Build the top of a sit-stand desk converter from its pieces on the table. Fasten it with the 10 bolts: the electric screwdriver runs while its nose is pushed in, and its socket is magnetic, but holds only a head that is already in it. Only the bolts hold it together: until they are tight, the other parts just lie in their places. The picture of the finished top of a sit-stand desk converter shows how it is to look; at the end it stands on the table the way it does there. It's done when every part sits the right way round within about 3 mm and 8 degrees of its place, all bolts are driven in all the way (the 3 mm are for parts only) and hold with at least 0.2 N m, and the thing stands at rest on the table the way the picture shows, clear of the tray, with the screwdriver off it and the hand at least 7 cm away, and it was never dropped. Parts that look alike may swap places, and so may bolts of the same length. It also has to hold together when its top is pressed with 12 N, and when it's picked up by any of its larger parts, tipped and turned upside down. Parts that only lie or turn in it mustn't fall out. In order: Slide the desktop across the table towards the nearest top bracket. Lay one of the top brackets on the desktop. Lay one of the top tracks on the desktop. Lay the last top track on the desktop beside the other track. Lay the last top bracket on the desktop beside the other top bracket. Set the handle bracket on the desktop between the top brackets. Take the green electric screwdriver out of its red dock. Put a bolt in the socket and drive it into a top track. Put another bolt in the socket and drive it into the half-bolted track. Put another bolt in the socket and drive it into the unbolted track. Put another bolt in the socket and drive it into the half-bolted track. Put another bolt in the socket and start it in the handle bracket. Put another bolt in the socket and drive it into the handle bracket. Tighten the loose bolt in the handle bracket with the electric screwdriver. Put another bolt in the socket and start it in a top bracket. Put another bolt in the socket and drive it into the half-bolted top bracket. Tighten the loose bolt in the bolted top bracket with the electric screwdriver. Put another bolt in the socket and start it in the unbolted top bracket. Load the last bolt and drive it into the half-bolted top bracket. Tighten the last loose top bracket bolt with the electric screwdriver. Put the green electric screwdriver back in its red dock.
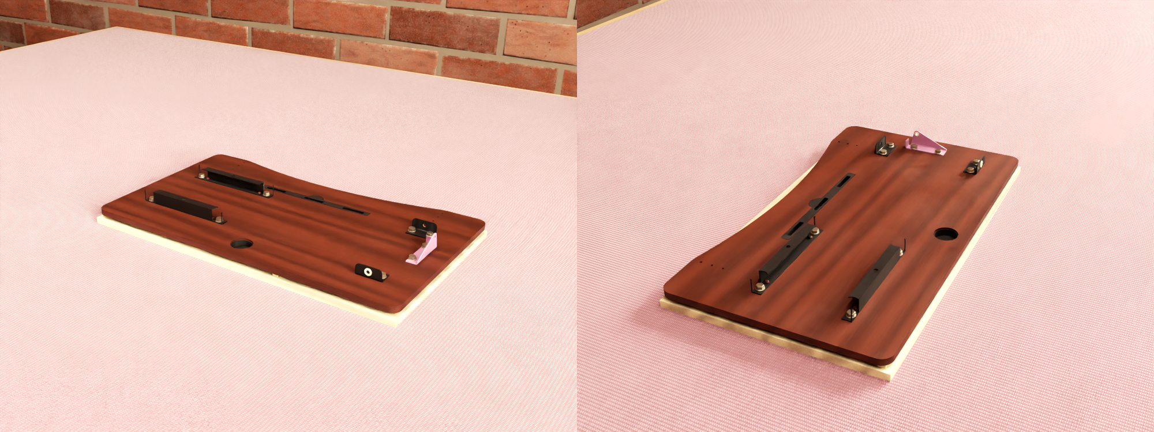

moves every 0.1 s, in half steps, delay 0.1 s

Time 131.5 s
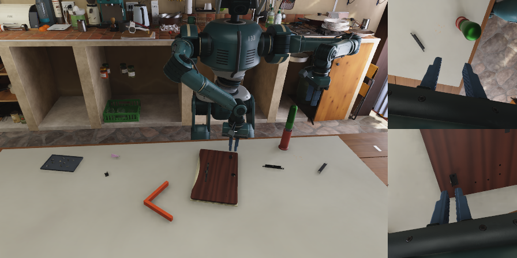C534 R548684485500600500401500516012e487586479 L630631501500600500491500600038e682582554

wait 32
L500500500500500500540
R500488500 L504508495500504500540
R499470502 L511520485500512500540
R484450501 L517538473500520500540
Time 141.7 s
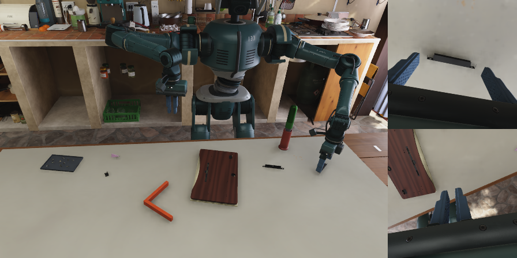C534 R481630475500600500401500516012e423570523 L648691469500600500569500572110e673598529

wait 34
L500504500
L500510500
L500512500
L500512500
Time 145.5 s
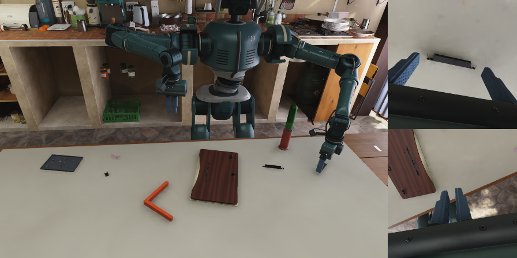C534 R481630475500600500401500516012e423570523 L648691469500600500569500572110e672599528

L500512500
L500512500
L501512498
L501510498
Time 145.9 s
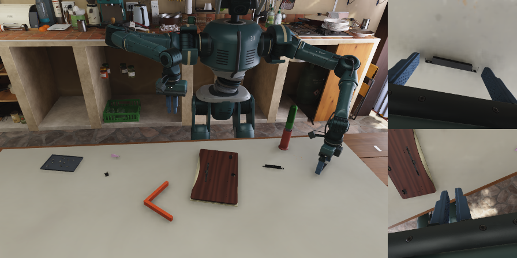C534 R481630475500600500401500516012e423570523 L648694469500600500569500572110e672600528

L500508500
L500506500
L502504501
L502504501
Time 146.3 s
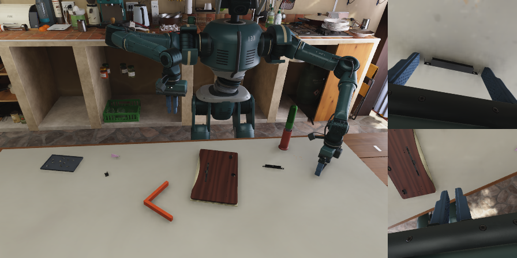C534 R481630475500600500401500516012e423570523 L648696468500600500569500572110e671601527

L502506501
L500500500500500500494
hold
hold
L500500500500500500494
